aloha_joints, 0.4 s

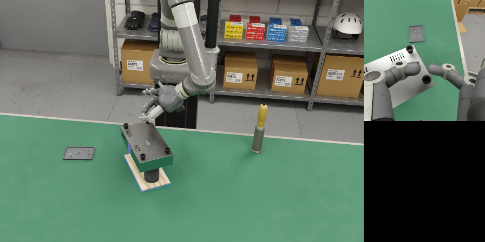R joints 4 28 28 123 -90 92 -143, 477 -68 186, 1 -80 -60, -100 -1 -1, 11, tips 0 -19 158, 30 119 162, 0 16 160, -30 124 157. Torso joints 707. Base. Camera 1739 199 1031, -82 -8 -56, -11 99 3
[0.073, 0.484, 0.483, 2.148, -1.562, 1.610, -2.496, 0.07, 0.000, -0.019, 0.158, 0.030, 0.119, 0.162, 0.000, 0.016, 0.160, -0.030, 0.124, 0.157, 0.707, 0.000, 0.000, 0.000]

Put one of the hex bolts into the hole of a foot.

[0.257, 0.464, 0.492, 2.011, -1.316, 1.543, -2.581, 0.00, 0.000, -0.009, 0.152, 0.030, 0.113, 0.167, 0.000, -0.001, 0.152, -0.030, 0.115, 0.166, 0.707, 0.000, 0.000, 0.000]
